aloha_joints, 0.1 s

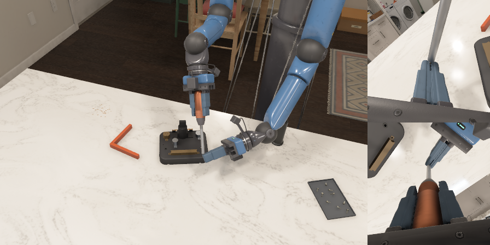R joints -29 8 95 16 -70 14, 511 93 985, 35 49 -80, -32 86 39, 32. L joints 8 0 55 127 -37 4, 553 175 862, 92 -36 -18, -39 -70 -60, 1. Torso joints 816. Base. Camera 1082 658 1674, -49 -55 -68, -75 66 0
[0.145, -0.007, 0.956, 2.210, -0.644, 0.067, 0.01, -0.511, 0.140, 1.662, 0.281, -1.215, 0.246, 0.34, 0.816, 0.000, 0.000, 0.000]

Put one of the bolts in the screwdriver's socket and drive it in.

[0.145, -0.006, 0.953, 2.212, -0.645, 0.065, 0.17, -0.513, 0.141, 1.663, 0.279, -1.217, 0.246, 0.00, 0.816, 0.000, 0.000, 0.000]
